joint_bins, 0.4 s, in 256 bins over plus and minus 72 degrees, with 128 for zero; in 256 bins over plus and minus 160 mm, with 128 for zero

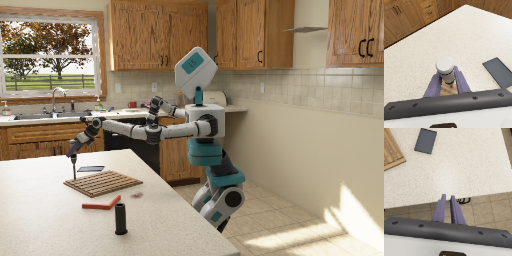R joints 83 67 -58 133 82 -99 -119, 418 -270 170, 41 0 -91, 0 -100 0, 14. L joints 85 17 -67 44 -110 55 4, 799 137 161, 66 -28 -69, -36 -93 3, 32. Torso joints 240. Base. Camera 361 2025 594, -12 -98 -16, -99 12 -1

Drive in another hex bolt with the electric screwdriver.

128 128 128 128 128 128 128 28 116 143 142 138 145 119 120 0 128 128 128 128
